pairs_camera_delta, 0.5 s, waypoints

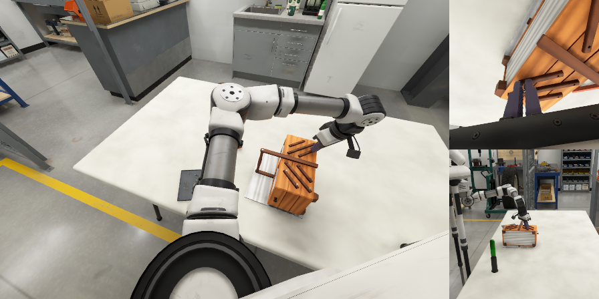R 347 -5 647, -11 43 90, -92 29 -25, 6. Base. Head -16 49. Camera 664, 0 -65 -76

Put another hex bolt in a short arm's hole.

position x=+1 y=+5 z=-3 rotation rx=+11.7 ry=-3.6 rz=+3.1 grip=-3 | base forward=+0 left=+0 turn_left=+0.0 | head pan=+0.1 tilt=+0.0
